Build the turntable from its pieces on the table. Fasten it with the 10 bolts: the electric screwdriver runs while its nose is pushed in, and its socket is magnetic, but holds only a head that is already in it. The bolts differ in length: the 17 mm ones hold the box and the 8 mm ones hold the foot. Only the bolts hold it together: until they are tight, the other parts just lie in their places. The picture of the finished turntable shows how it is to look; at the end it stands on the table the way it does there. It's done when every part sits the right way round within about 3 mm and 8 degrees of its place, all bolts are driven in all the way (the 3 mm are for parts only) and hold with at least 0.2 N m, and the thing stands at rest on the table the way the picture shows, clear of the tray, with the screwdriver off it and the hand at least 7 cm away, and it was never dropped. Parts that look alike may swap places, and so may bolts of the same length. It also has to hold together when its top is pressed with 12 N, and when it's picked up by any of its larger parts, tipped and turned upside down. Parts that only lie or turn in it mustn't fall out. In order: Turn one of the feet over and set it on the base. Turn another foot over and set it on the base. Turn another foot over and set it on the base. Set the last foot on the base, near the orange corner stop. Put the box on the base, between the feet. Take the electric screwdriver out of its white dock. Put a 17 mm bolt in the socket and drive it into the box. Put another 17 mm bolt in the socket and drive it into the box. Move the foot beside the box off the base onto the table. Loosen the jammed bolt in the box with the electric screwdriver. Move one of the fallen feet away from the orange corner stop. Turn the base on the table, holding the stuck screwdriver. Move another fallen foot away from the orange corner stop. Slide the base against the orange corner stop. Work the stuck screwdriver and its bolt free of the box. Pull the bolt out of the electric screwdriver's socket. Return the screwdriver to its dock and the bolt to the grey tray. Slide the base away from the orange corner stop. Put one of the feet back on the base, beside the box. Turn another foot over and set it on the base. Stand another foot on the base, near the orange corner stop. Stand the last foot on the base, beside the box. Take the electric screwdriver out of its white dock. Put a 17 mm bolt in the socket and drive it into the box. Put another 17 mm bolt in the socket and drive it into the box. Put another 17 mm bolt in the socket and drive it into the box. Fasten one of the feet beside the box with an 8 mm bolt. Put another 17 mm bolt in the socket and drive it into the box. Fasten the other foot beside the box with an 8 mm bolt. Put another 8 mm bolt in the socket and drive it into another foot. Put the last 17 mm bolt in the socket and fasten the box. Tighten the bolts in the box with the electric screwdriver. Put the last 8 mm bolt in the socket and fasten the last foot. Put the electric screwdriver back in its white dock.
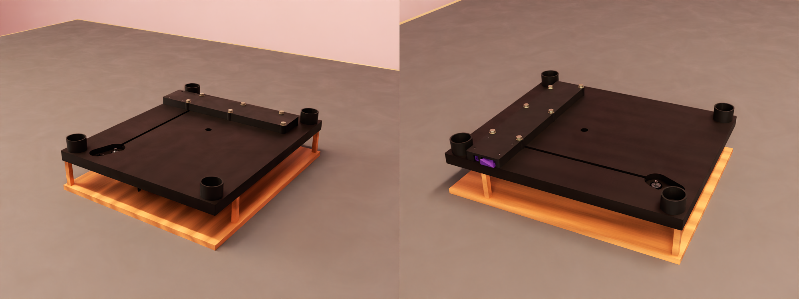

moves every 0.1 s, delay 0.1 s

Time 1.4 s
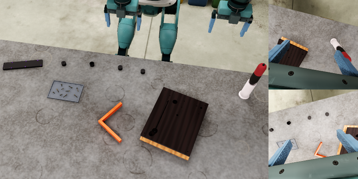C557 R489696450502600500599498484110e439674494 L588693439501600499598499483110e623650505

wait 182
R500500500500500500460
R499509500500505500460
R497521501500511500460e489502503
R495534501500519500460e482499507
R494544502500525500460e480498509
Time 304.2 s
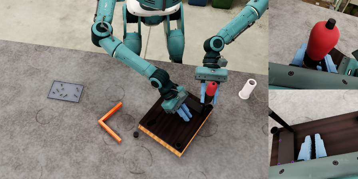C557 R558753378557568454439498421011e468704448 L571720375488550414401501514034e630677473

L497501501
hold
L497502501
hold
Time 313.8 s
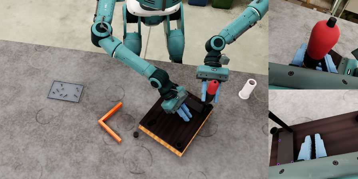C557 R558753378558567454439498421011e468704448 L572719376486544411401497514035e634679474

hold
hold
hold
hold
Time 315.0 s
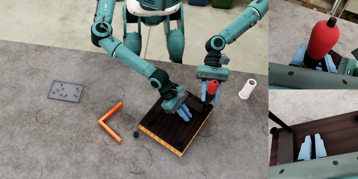C557 R558753378558567454439498421011e468704448 L572719376486544411401497514035e634679474

hold
hold
hold
hold
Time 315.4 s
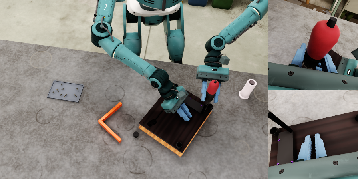C557 R558753378558567454439498421011e468704448 L572719376486544411401497514035e634679474

hold
hold
hold
hold
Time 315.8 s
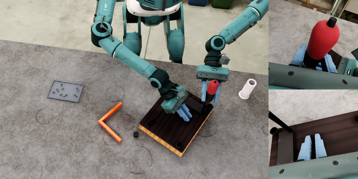C557 R558753378558567454439498421011e468704448 L572719376486544411401497514035e634679474

hold
hold
hold
hold
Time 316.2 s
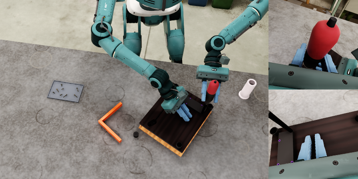C557 R558753378558567454439498421011e468704448 L572719376486544411401497514035e634679474

hold
hold
hold
hold
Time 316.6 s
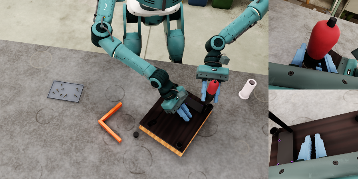C557 R558753378558567454439498421011e468704448 L572719376486544411401497514035e634679474

hold
hold
hold
hold
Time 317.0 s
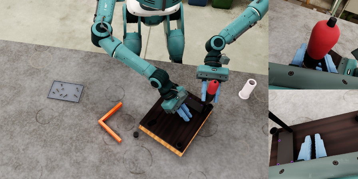C557 R558753378558567454439498421011e468704448 L572719376486544411401497514035e634679474

hold
hold
hold
hold
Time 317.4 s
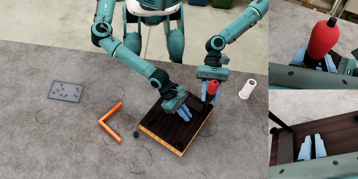C557 R558753378558567454439498421011e468704448 L572719376486544411401497514035e634679474

hold
hold
hold
hold
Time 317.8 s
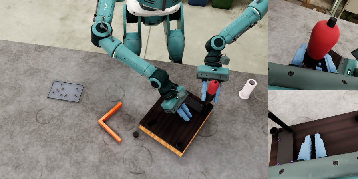C557 R558753378558567454439498421011e468704448 L572719376486544411401497514035e634679474

hold
hold
hold
hold
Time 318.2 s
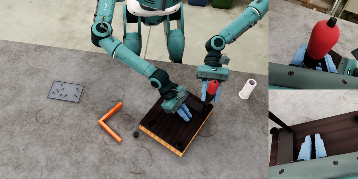C557 R558753378558567454439498421011e468704448 L573719376486544411401497514035e634679474

hold
L500502504501500501500
L499503503502500501500
L499503502502500500500
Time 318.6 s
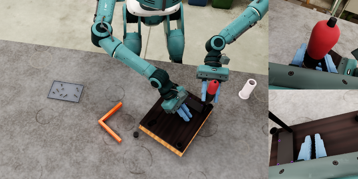C557 R558753378558567454439498421011e468704448 L572719376486544411401497514035e633679474

L498503501503500500500
L498502501503500499500
L498502500503500499500
L497502500503500499500
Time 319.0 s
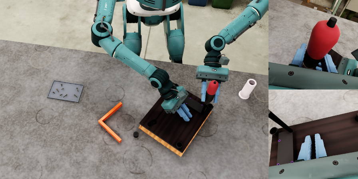C557 R558753378558567454439498421011e468705448 L572719375486546412401498514035e633679474

L496502500504500498500
hold
hold
L497501500
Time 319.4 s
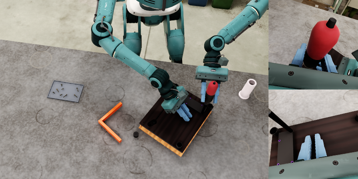C557 R558753378558567454439498421011e468705448 L572720375488548413401499514035e631677473

hold
hold
hold
hold
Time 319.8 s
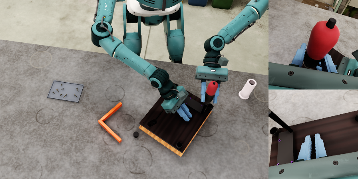C557 R558753378558567454439498421011e468705448 L572720375488549413401500514035e631677473

hold
hold
hold
hold
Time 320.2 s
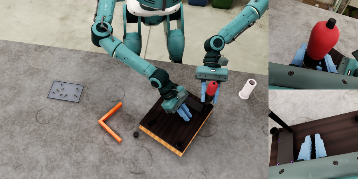C557 R558753378558567454439498421011e468705448 L572720375488549414401500514035e631677473

hold
hold
hold
hold
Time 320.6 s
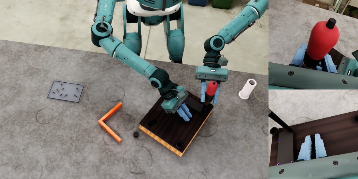C557 R558753378558567454439498421011e468705448 L572720375488549414401500513035e631677473

hold
hold
hold
hold
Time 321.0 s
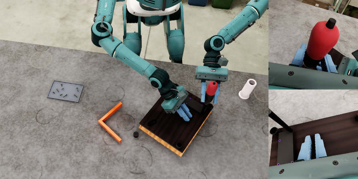C557 R558753378558567454439498421011e468705448 L572720375488549414401500514035e631677473

hold
hold
hold
hold
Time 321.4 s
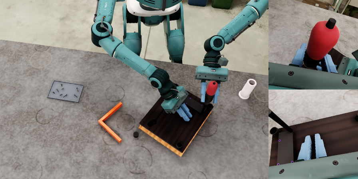C557 R558753378558567454439498421011e468705448 L572720375488549414401500514034e631677473

L497501500
L498502500
L498502501500501501500
L499503501
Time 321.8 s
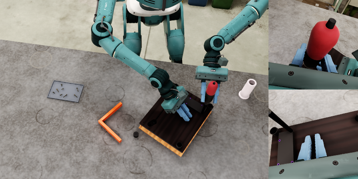C557 R558753378558567454439498421011e468705448 L572720375488549414401500514034e631677473

hold
L499504500500500500500
hold
hold
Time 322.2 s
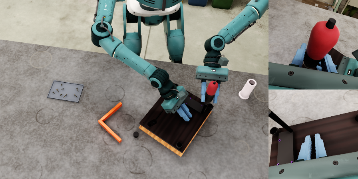C557 R558753378558567454439498421011e468705448 L572720375488549414401500514034e631677473

hold
hold
hold
hold
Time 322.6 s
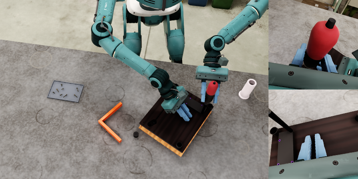C557 R558753378558567454439498421011e468705448 L572720375488549413401500514034e631677473

hold
hold
hold
hold
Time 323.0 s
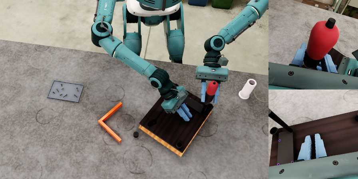C557 R558753378558567454439498421011e468705448 L572720375488549413401500514034e631677473

hold
hold
hold
hold
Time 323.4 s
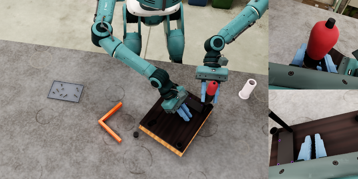C557 R558753378558567454439498421011e468705448 L572720375488548413401500514034e631677473

hold
hold
hold
hold
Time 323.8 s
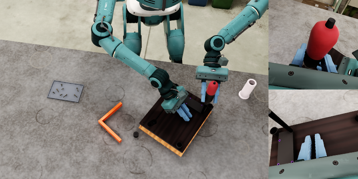C557 R558753378558567454439498421011e468705448 L572720375488548413401500514034e631677473

hold
hold
hold
hold
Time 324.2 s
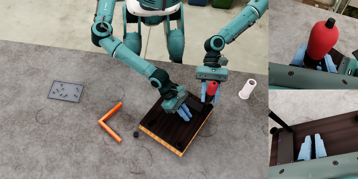C557 R558753378558567454439498421011e468705448 L572720375488548413401500514034e631677473

hold
hold
hold
hold
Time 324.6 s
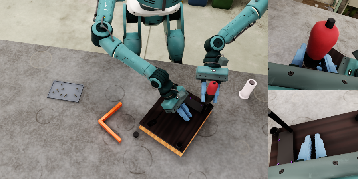C557 R558753378558567454439498421011e468705448 L572720375488548413401500514034e631677473

hold
hold
hold
hold
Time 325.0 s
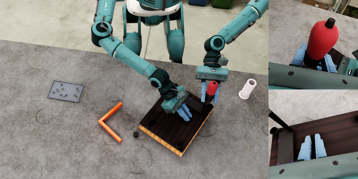C557 R558753378558567454439498421011e468705448 L572720375488549413401500514034e631677473

hold
hold
hold
hold
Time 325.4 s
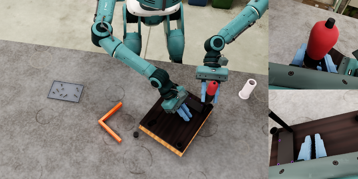C557 R558753378558567454439498421011e468705448 L572720375488548413401500514034e631677473

hold
hold
hold
hold
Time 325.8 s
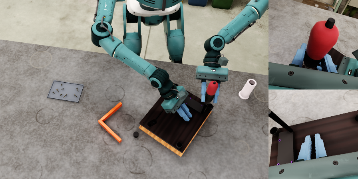C557 R558753378558567454439498421011e468705448 L572720375488548413401500514034e631677473

hold
hold
hold
hold
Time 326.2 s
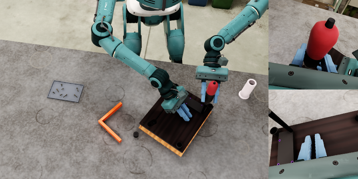C557 R558753378558567454439498421011e468705448 L572720375488549413401500514034e631677473

hold
hold
hold
hold
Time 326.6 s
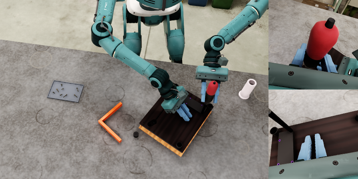C557 R558753378558567454439498421011e468705448 L572720375488548413401501514034e631677473

hold
hold
hold
hold
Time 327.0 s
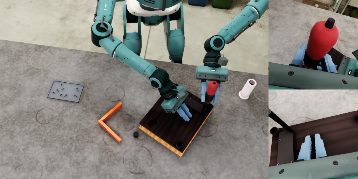C557 R558753378558567454439498421011e468705448 L572720375488548413401501514034e631677473

hold
hold
hold
hold
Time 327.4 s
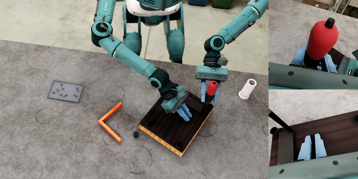C557 R558753378558567454439498421011e468705448 L572720375488549413401501514034e631677473

R497517501
R497519501 L499503500500500502500
R497521501 L500503501500500503500
L500503501
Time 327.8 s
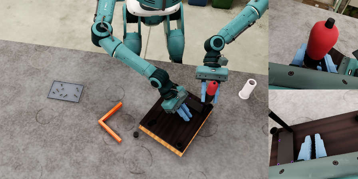C557 R558753378558567454439498421011e468705448 L572720375488548413401501514034e631677473

L500502501500500503500
hold
hold
hold
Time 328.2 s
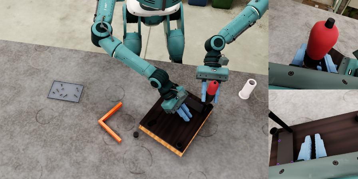C557 R558753378558567453439498421011e468705448 L572720375488548413401500514034e632678474

hold
hold
hold
hold
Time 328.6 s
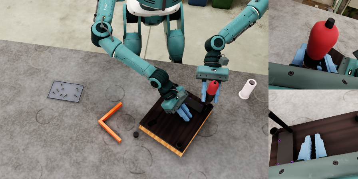C557 R558753378558567453439498421011e468705448 L572720375488548413401500514034e632678474

hold
hold
R497523502 L500502501500500503500
R497525502 L501502501
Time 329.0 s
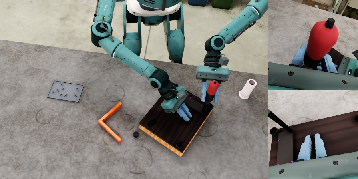C557 R558753378558567453439498421011e468705448 L572720376488547413401500514034e632678474

R497526502 L502502501499500504500
L502502501499500505500
L502502501
hold
